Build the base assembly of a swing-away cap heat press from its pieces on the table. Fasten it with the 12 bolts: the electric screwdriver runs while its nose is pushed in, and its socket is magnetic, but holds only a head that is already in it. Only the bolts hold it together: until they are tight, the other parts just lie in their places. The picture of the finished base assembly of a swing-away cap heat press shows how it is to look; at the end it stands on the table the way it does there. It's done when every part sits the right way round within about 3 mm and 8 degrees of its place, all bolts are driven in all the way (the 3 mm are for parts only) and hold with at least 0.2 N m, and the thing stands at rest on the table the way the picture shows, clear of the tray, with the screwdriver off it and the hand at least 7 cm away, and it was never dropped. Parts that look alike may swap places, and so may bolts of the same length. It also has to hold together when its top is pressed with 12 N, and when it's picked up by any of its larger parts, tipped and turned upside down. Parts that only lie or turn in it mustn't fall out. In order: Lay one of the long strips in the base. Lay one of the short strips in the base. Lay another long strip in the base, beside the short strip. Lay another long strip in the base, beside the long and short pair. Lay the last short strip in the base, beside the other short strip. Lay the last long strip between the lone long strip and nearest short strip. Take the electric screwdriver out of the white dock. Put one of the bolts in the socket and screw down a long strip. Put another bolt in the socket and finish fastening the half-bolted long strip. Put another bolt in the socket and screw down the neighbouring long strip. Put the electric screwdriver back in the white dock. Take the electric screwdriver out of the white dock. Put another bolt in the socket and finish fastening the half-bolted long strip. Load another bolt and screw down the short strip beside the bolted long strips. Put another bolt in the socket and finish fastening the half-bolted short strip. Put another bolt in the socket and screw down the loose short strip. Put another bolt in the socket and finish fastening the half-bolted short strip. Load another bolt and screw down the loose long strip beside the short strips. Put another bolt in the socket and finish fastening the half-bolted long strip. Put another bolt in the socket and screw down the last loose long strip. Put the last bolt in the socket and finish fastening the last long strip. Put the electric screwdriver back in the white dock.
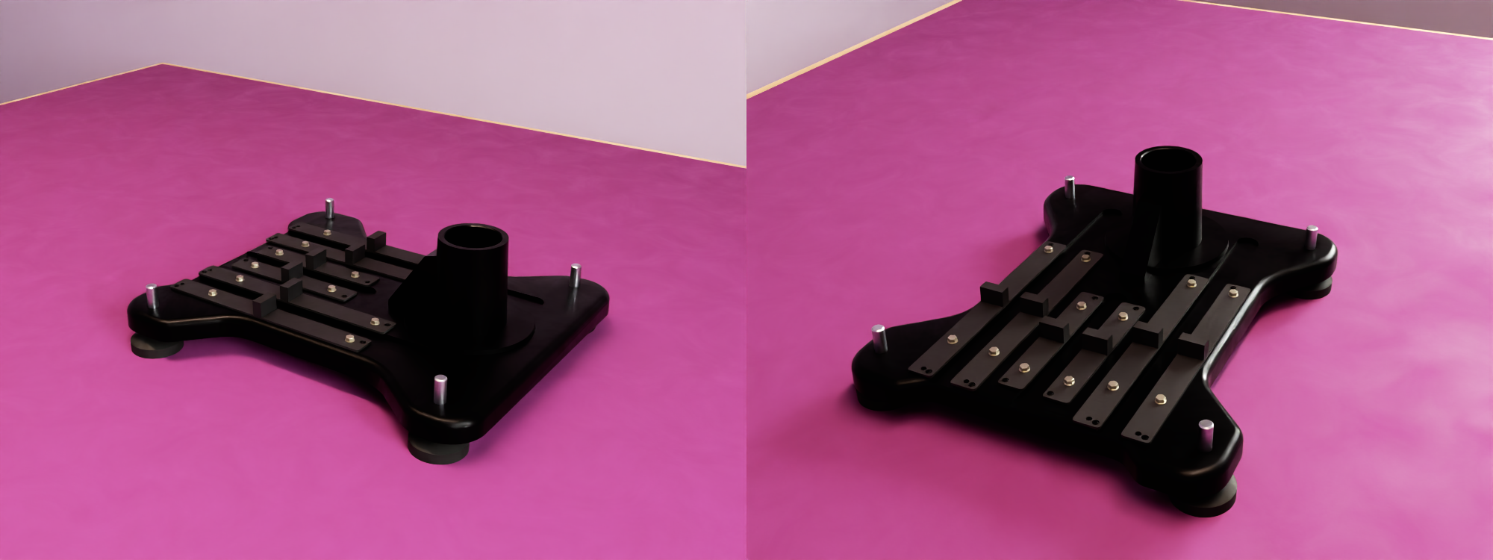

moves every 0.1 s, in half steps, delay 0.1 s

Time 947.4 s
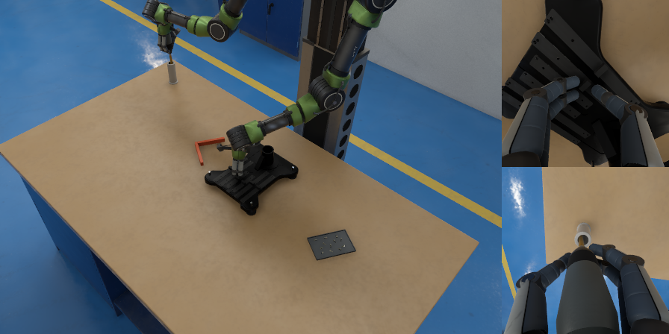C545 R405783725500600500453500412020t500476644i512513646m488512646e476726673 L493819559495600497507503600018t500518645i512483647m488483647e571734570

R504440501
R504452501t500519493i500484493m500485494
R504468501t500520493
Rt500521492i500483492m500484493
Ri500482492
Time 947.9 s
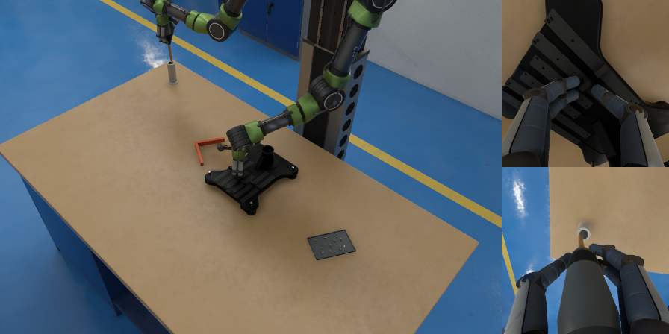C545 R406773725500600500453500412020t500476644i512513646m488512646e475726673 L493819559495600497507503600018t500518645i512483647m488483647e571734570

Rt500522491m500483492
Rt500523491i500481492
Ri500480491m500482491
Rm500482492
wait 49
Ri500480490
hold
hold
hold
hold
hold
hold
hold
hold
hold
hold
hold
hold
hold
hold
hold
hold
hold
hold
hold
hold
hold
hold
hold
hold
hold
hold
hold
hold
hold
hold
hold
Rm500483493
hold
hold
Rm500483492
hold
hold
hold
hold
hold
hold
hold
hold
hold
hold
hold
hold
hold
hold
hold
hold
hold
hold
hold
hold
Ri500479490
hold
hold
hold
hold
hold
hold
hold
R502494498 L502498498
R502488498 L502482498
R502480498 L505466493500498500500
R504474501 L514456482502494500500
R504474501 L529460467502490498500t500504500i500495500m500495500
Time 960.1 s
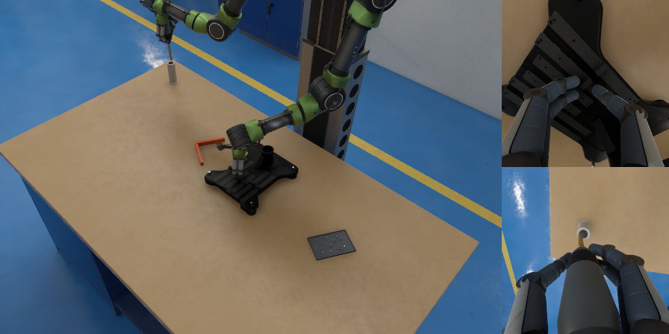C545 R405772725500600500453500412019t500476644i512513646m488512646e475726673 L493817558495600497506504600018t500519646i512483647m488483647e572734571

R504474501 L545470445504484499500t500513500i500487500m500487500
R502476500500498500500 L562480428505478497500t500520500i500479500m500479500
R502476500 L579488417507472497500t500526500i500474500m500474500
R502476500500496500500 L587492415505470497500t500527500i500472500m500472500
R502476500500494500500 L594496414505468497500t500528499i500471499m500471499
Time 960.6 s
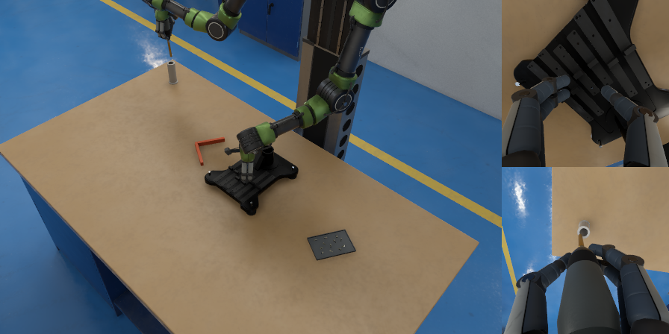C545 R405767725500600500453500412019t500476644i512513646m488512646e474726674 L503811546496600500493500600054t500537646i512465647m488465647e580735570

R502476500500494500500 L593496416505468495500t500526499i500472499m500474499
R502474498500492500500 L591494420505468497500t500519500i500478499m500478499
R502474498500492502500 L584490420503468496500
R502472498500490502500 L580490422501468496500t500507500
R502470500500490500500 L577488419499470496500m500498500
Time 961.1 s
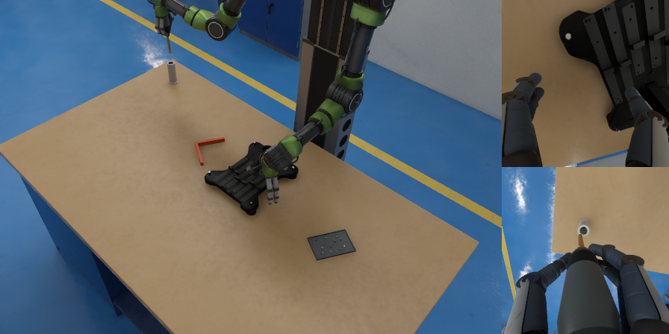C545 R405762725500600500458500409019t500476644i512513646m488512646e474726674 L523809528498600504469496595126t500571646i512427646m488428647e587736571

R502468500500488500500 L575488419498470498500
R502468500500486500500 L575488419498470498500
R504466501500484500500 L574490420498470498500
R506466501500484500500 L577492425498468498500
R504464499500484500500 L579492427498468498500
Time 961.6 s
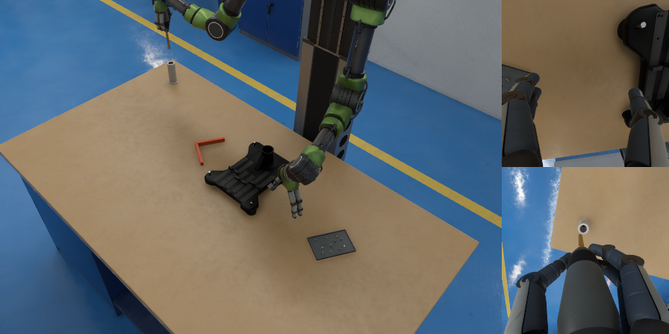C545 R405756725500600499467500406019t500476644i512513646m488512646e474726674 L539807510499600503448496585126t500575646i512426646m488426646e589736568

R504464499500484500500 L581492430498468498500
R504464501502482500500 L581492428496468497500
R504464501502482500500 L579494429496468497500
R506464501500484500500 L577494429496468499500
R504464501500484500500 L573494428498468500500
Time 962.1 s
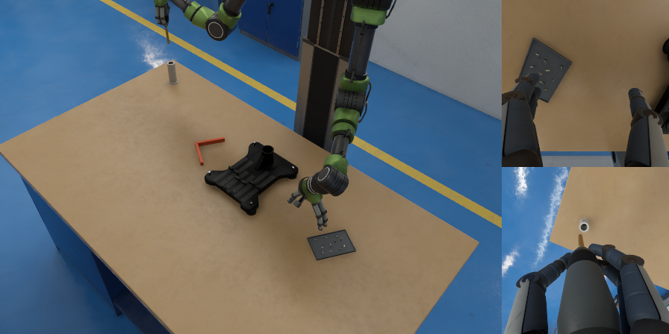C545 R405749725500600500480500402019t500476644i512513646m488512646e474726674 L556805494499600502428498570126t500575646i512426646m488426646e591736563

R504466501500484500500 L570492430498468500500
R504466499500486500500 L567494435498472498500
R504468499500486500500 L558494444498476498500
R504470501500488500500 L545496456498480498500
L529498475
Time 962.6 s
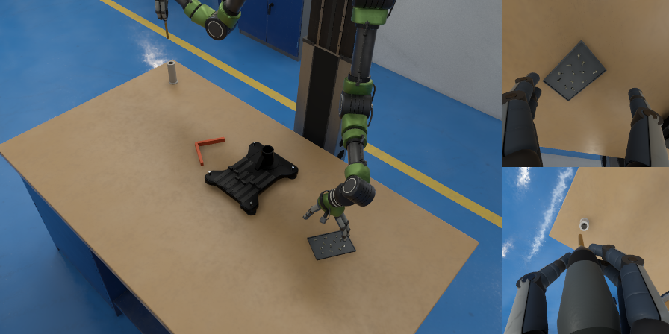C545 R406742725501600500491500400019t500476644i512513646m488512646e473725674 L571804479499600501414499551126t500575646i512426646m488426646e593734554

hold
hold
L502500500
hold
hold
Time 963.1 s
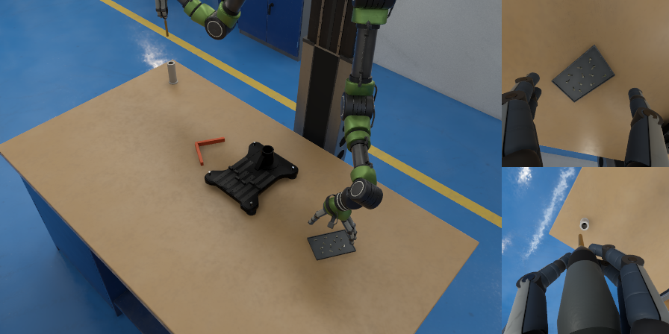C545 R406740725501600500494500400019t500476644i512513646m488512646e473725675 L574804476500600500412500547126t500575646i512426646m488426646e594733552

hold
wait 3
R504502501 L502506500
R504516499e500522500 L502520500e500520500
R504532499e500538500 L502536500e500538500
R502538498e498546500 L502542500e500548502
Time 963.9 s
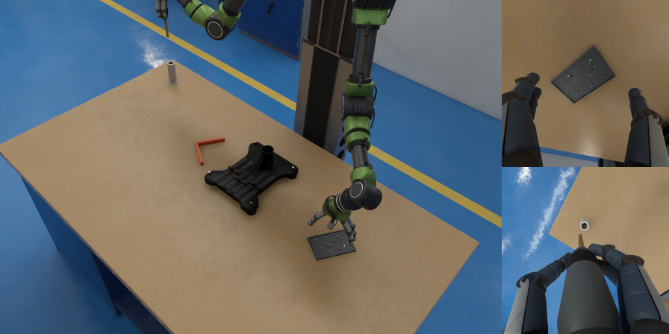C545 R406743725501600500494500400019t500476644i512513646m488512646e473726675 L574806476500600500412500547126t500575646i512426646m488426646e594734552

R502528500 L502534500
Le500520500
hold
R504498501
hold
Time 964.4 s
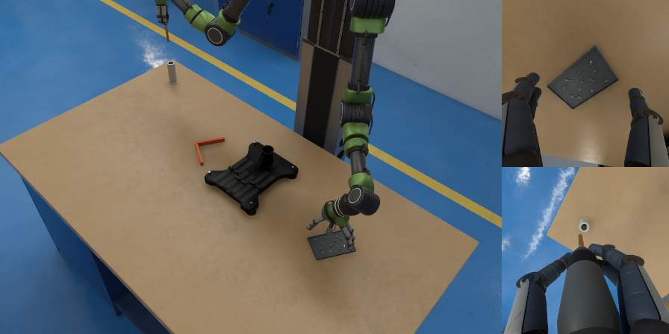C545 R406748725501600500494500400019t500476644i512513646m488512646e473732675 L574811476500600500412500547126t500575646i512426646m488426646e594741552

hold
hold
hold
hold
hold
hold
hold
hold
hold
hold
hold
hold
hold
hold
hold
hold
hold
hold
hold
hold
hold
hold
hold
hold
hold
hold
hold
hold
hold
hold
hold
hold
hold
hold
hold
hold
hold
hold
hold
hold
hold
hold
hold
hold
hold
hold
hold
hold
hold
hold
hold
hold
hold
hold
hold
hold
hold
hold
hold
hold
hold
hold
hold
hold
hold
hold
hold
hold
hold
hold
hold
hold
hold
hold
hold
hold
hold
hold
hold
hold
hold
hold
hold
hold
hold
hold
hold
hold
hold
hold
hold
hold
hold
hold
hold
hold
hold
hold
hold
hold
hold
hold
hold
hold
hold
hold
Ri500479489
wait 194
L502504500500494498500
L500510502503490496500
L497516504505484495500
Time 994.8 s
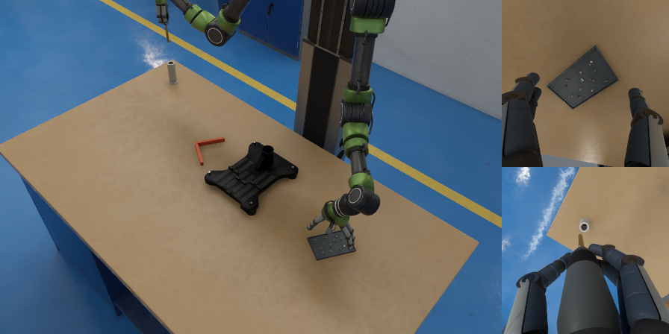C545 R406748725501600500494500400019t500476644i512513646m488511646e473732675 L574812476500600500411500546126t500575646i512426646m488426646e594741552

L495518503505482495500t500496500i500505500m500504500
L495520503505480495500t500488500i500513500m500512500
L497520506505480495500m500512500
L497520506507480493500t500490499i500511500m500511500
L497520506507478493500t500490499i500512500m500511500
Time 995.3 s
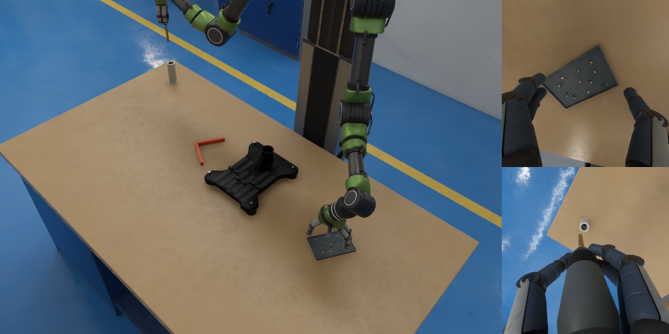C545 R406748725501600500494500400019t500476644i512513646m488511646e473732675 L573816477504600505406502534112t500566646i512437647m488436647e593741552

L495520505507478493500t500489500i500512500m500511500
L495520505505478495500t500488500i500512500m500511500
L495518505505480495500t500488500i500512497m500511500
L497518506505480495500t500489496i500512492m500511495
L497516506505482495500t500488491i500513487m500512491
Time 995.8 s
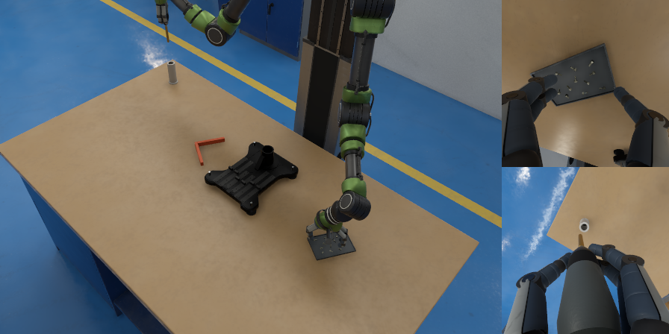C545 R406748725501600500494500400019t500476644i512513646m488511646e473732675 L571820478508599511402506518081t500550646i512453646m488451647e593740551

L497516504505484495500t500487485i500512487m500513485
L497516504503486496500t500488487i500511491m500511488
L497514504503488496500t500489492i500510496m500511492
L497512504502490498500t500489497i500509499m500510497
L500510502502492498500t500490499i500513499m500510499
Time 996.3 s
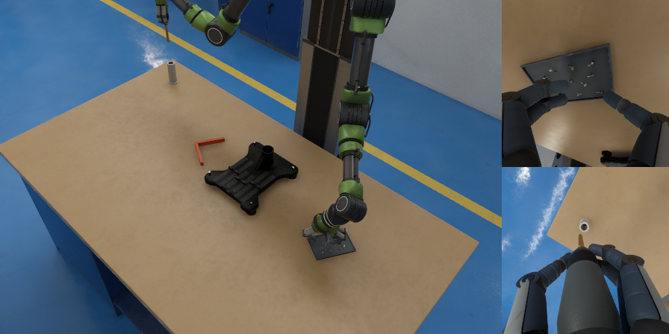C545 R406748725501600500494500400019t500476644i512513646m488511646e473732675 L570824479510598516401509506044t500532631i512472631m488470632e592740550

L500510500502494498500t500487499i500513499m500512499
L502510502t500488500i500506500m500512500
L502510502500496500500t500495500i500505500m500505500
L502508502t500496500m500505500
L502508500500498500500t500497498i500504499m500502499
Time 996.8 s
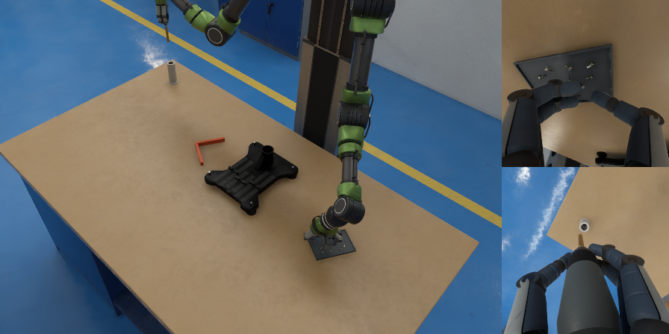C545 R406748725501600500494500400019t500476644i512513646m488511646e473732675 L570826479511598518401511502014t500516630i512485631m488485631e592740549

L502508500t500492495i500506497m500505497
L502506500t500490494i500508496m500507496
Lt500501502i500499501m500500501
hold
Lt500506504
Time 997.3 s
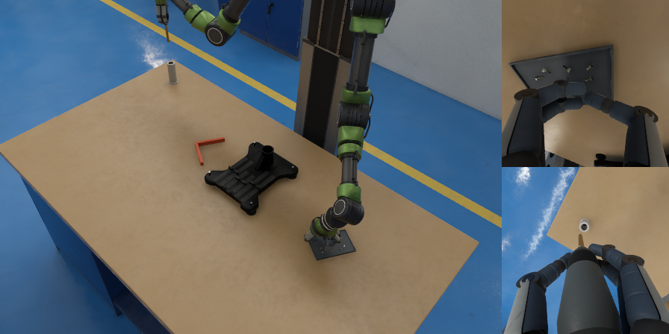C545 R406748725501600500494500400019t500476644i512513646m488511646e473732675 L570828480511598518401511501000t500508625i512492628m488490628e591740549

hold
Li500499500
hold
hold
hold
hold
hold
hold
hold
hold
hold
hold
hold
hold
hold
hold
hold
hold
hold
hold
hold
hold
hold
hold
hold
hold
hold
hold
hold
hold
hold
hold
hold
hold
hold
hold
hold
hold
hold
hold
hold
hold
hold
hold
hold
hold
hold
hold
hold
hold
hold
hold
hold
hold
hold
hold
hold
hold
hold
hold
Ri500479490
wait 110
L502500498
L503500494
L504502491
L505502487
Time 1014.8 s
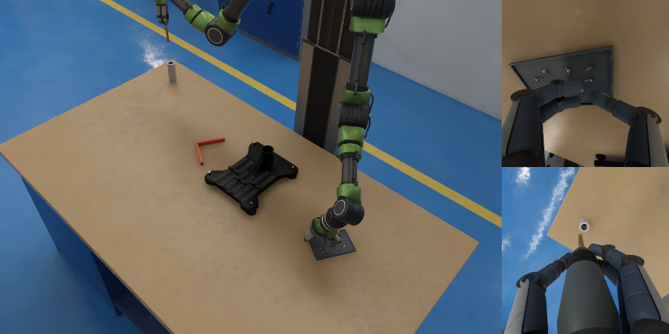C545 R406748725501600500494500400019t500476644i512513646m488511646e473732675 L570828479511598518401511501009t500514629i512488631m488487631e591740549

L503502486
L503502486500502500500
L502504488
L502504488
L503504486
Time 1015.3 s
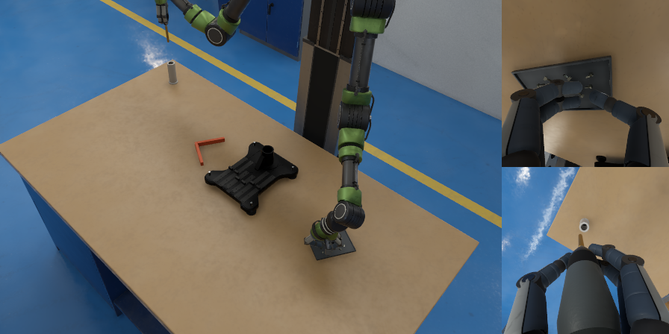C545 R406748725501600500494500400019t500476644i512513646m488511646e473732675 L570829476511598518401511502009t500514629i512488631m488487631e591738545

L502506488
L502508488500502502500
L501508492
L501508494
L500508498500500500500
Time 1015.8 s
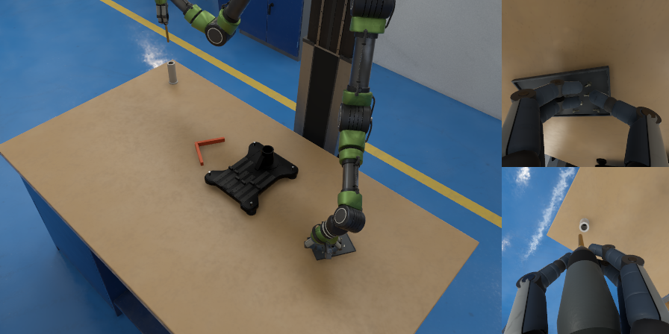C545 R406748725501600500494500400019t500476644i512513646m488511646e473732675 L570830474511598518401510503009t500514629i512488631m488487631e591736541

L502506500
L502504500
L502504500
L502504500
L502504500
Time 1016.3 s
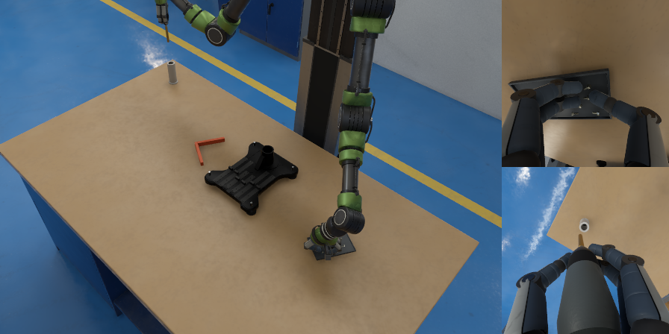C545 R406748725501600500494500400019t500476644i512513646m488511646e473732675 L570832474511598518401510503009t500513629i512488631m488487631e591736540

L502500500
hold
Lt500501501
hold
hold
Lt500501501
hold
hold
Lt500501501
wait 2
L502502500
L502504500
hold
L504504501
Lt500500501i500502500m500502500
Lt500496501i500505500m500505500
hold
Lt500496501i500505500m500505500
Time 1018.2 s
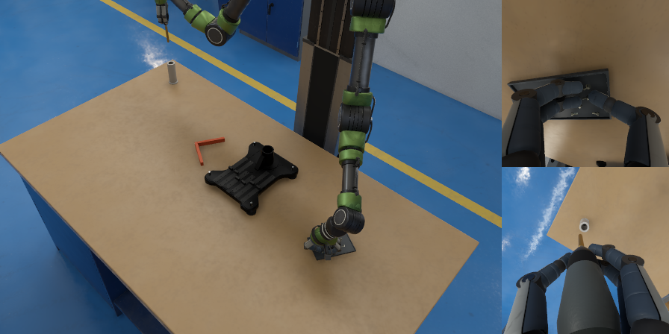C545 R405748725501600500494500400019t500476644i512513646m488511646e473732675 L569832474511598517401510503006t500512629i512489631m488489631e591736539

Lt500496501i500505500m500505500
Lt500498499i500502499m500502499
Lt500493496i500505497m500506497
Lt500489492i500509495m500509494
Lt500488492i500509495m500510495
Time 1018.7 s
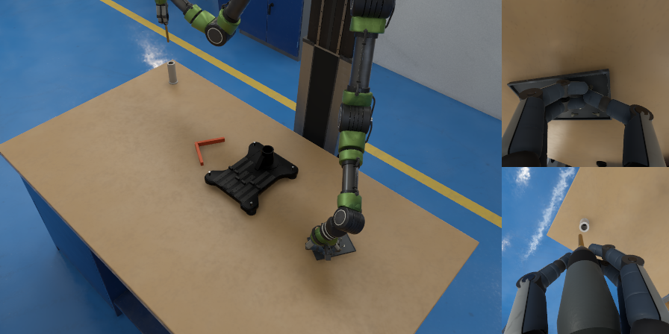C545 R406748725501600500494500400019t500476644i512513646m488511646e473732675 L570832474511598518401510503000t500506628i512495630m488495630e591736539

L502498498t500491493
L502496498t500492494i500508496
L502494500t500491494
hold
L502494500t500492495
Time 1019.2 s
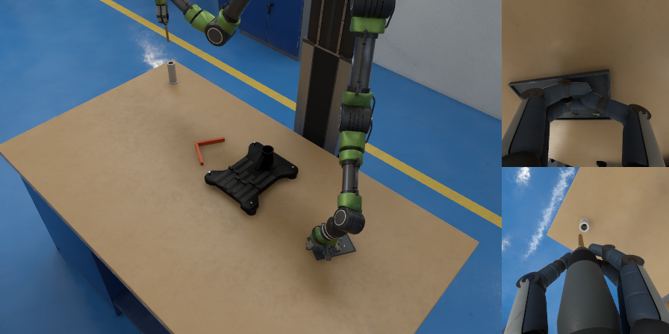C545 R406748725501600500494500400019t500476644i512513646m488511646e473732675 L570832474511598518401510503000t500503627i512497629m488498629e591736539

L502492500t500493496i500507497m500505497
L502488500i500506497
L502486500t500494496
L502484500t500495497i500505497m500504498
L502484500
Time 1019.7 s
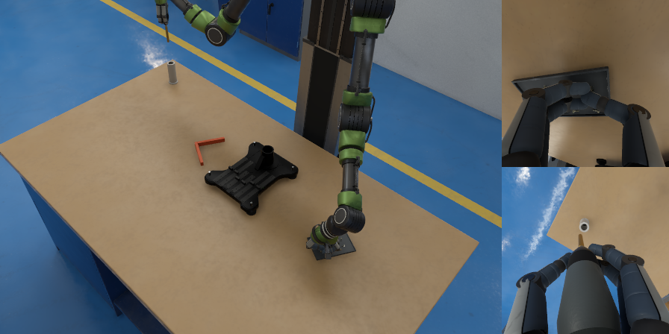C545 R406748725501600500494500400019t500476644i512513646m488511646e473732675 L570830474511598518401510503000t500503627i512497630m488498629e591736541

L502486500
L502492500i500504498m500504498
hold
hold
Lt500496498m500503498
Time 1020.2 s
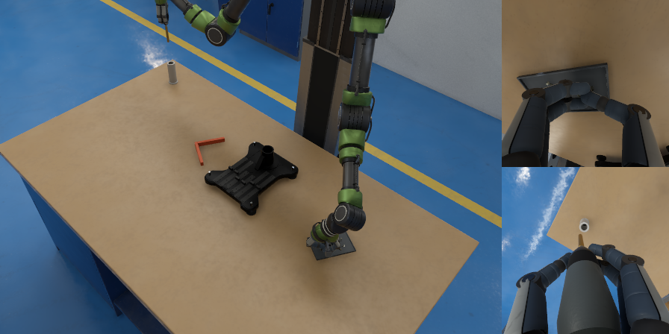C545 R406748725501600500494500400019t500476644i512513646m488511646e473732675 L570827474511598518401510503000t500503628i512497630m488497630e591737542

hold
Li500503498
Lt500497498
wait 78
R505496497 L502498500
R512500480498496500500 L502490500
R520506457494492501500 L502480500
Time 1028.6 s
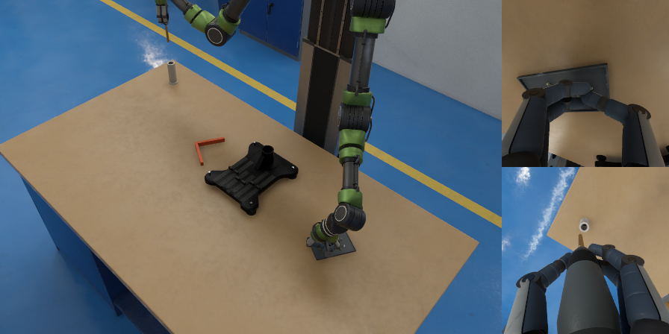C545 R406748725501600500494500400019t500476644i512513646m488511646e473732675 L570827474511598518401510503000t500503628i512497630m488497630e591737542

R533514431492486500500 L502476500
R541518412490484500500i500479489 L502476500500502502500
R548524397488480500500 L502480502t500496498
R551526392486480499500 L499482504499502504500
R552528390486478499500 L499486508497504506500
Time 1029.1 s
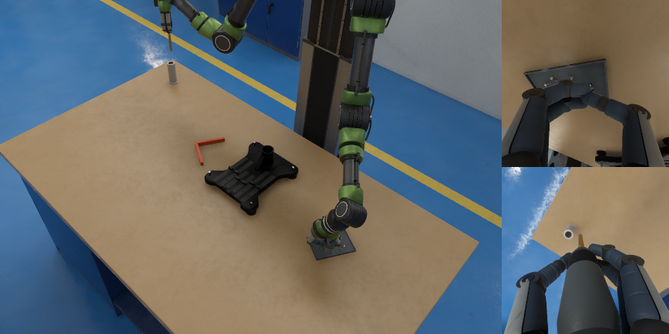C545 R412752710501600494504494400019t500476644i512513646m488511646e482738668 L569823474510598517401510503000t500503628i512497630m488497630e591738544

R551530392486478499500 L496488509497504507500t500497498i500503498
R552530390486478497500 L493490513497506507500
R554530390486478497500 L491492515494508509500
R554528390486478499500 L491492517492508511500
R553528392486478499500i500478489m500485493 L490494520491508513500
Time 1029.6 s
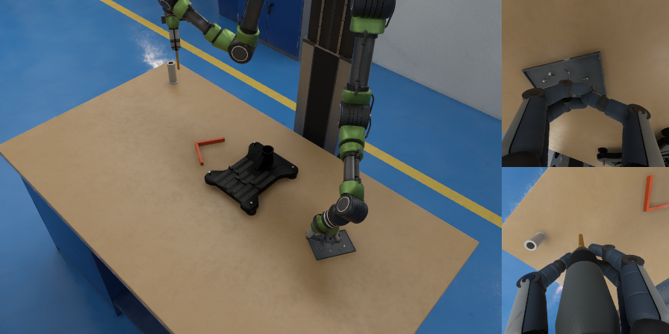C545 R423759685504599485521484403018t500477644i512513646m488510646e498743659 L568820476506599514400505507000t500503628i512497630m488497630e592740549

R553524392484478499500m500488495 L488494522491510515500
R551522392484478497500 L487494524491510517500
R551522392484478497500 L485494524491512517500
R550520389484478497500m500488494 L485496526491512517500
R550520387484478497500 L485494524489512516500
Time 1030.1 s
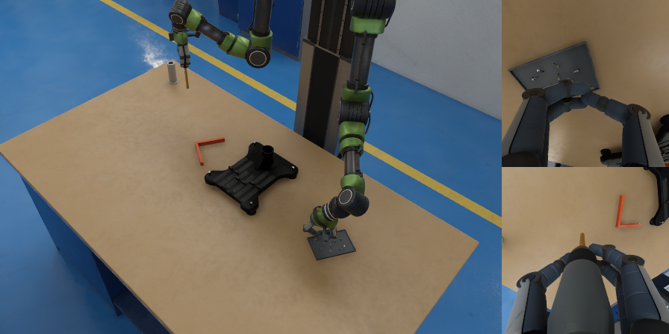C545 R434765660508597476536474410017t500477644i512513646m488508645e513745655 L565819480496600507401495514000t500503628i512497630m488497630e593742557

R550518385482478497500 L485494526488510518500
R550518385482478497500 L485492526488510518500
R550516387483480495500 L485490528488512518500
R550516387485480495500 L485488528487512516500
R550514387485480493500 L485488528487512516500
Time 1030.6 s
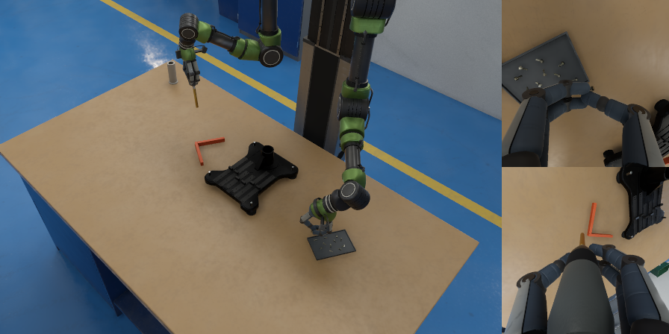C545 R445769634515593467550464421017t500477644i512513646m488508645e523744656 L561818485483599499404484524000t500503628i512497630m488497630e594743565

R552514388485478493500 L485488528487510516500
R554512388483480491500 L485488526488510518500
R556514388485480491500 L487488526488510518500
R556514388486480489500 L487488524489512516500
R558512389488480490500m500489495 L489488526489512516500
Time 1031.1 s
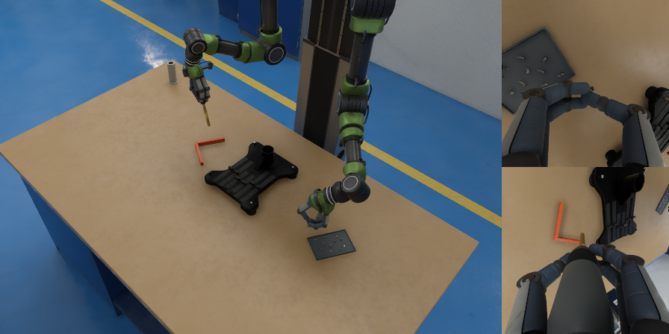C545 R457773609526588461559453434017t500477644i512513646m488508645e524744660 L557815491471595492409475534000t500503628i512497630m488497630e595744573

R558508389488482488500 L487488524489510516500
R558506389490482488500i500477488 L489490524489510514500
R558506389490482488500 L489490524489510514500
R558504389490482488500 L489490524491512515500
R558502389492482486500 L489490524491512515500
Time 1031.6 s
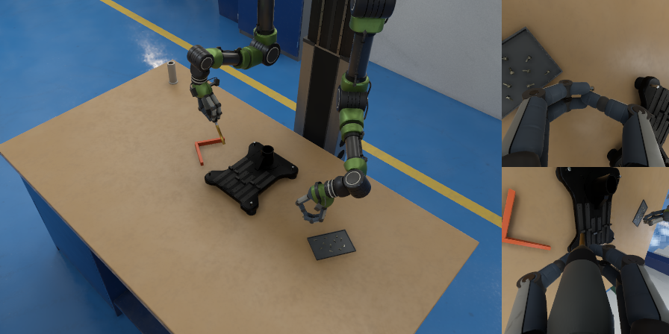C545 R470776584539582459563444447017t500477644i512513646m488508645e517745657 L554813496459590487416468543000t500503628i512497630m488497630e595745579

R556500388494482487500 L490490522491510515500
R556496387494482487500 L489490524491510515500
R556494387496484487500 L487490524489510516500
R557492385496484487500 L487490526489510516500
R557490385499484485500 L487490526489510514500
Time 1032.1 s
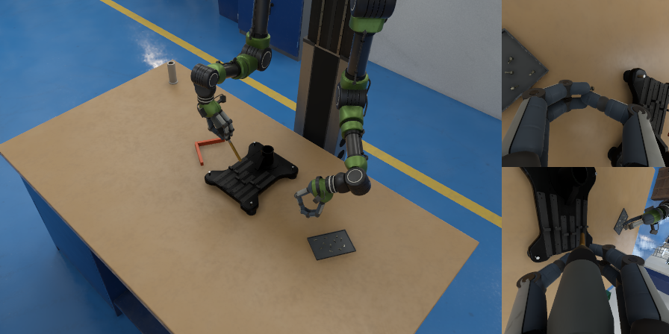C545 R483776559552576462564435458017t500477644i512513646m488508645e509744645 L551810501448584484424463552000t500503628i512497630m488497630e595745583

R554488386499484485500 L488490522491508513500
R556486387501486486500 L491492515494506509500
R558482387502486488500
R558480387504486489500
R558476389504484489500 L502498502
